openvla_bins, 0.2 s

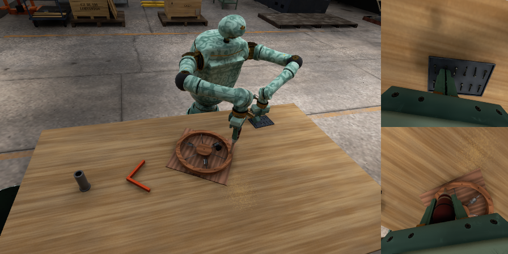R 226 38 1016, 3 78 63, -50 56 -67, 35. L 438 -45 1380, -6 75 66, 97 -12 22, 2. Base. Camera 1631, 6 -74 -66

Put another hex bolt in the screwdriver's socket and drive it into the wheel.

128 128 128 128 128 128 57 128 128 128 128 128 128 0 128 128 128
